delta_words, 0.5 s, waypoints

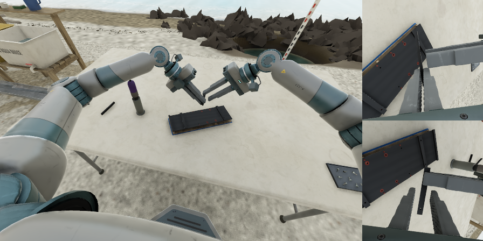R 124 419 501, -69 71 16, -69 -71 16, 30. L 95 430 475, 69 71 -16, 69 -71 -16, 5. Base. Head 14 50. Camera 1321, 0 77 64, 100 0 0

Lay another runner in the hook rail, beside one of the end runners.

R left 11 down 7 away 2 tipaway 0 L right 0 close 5 B500500500 E499500
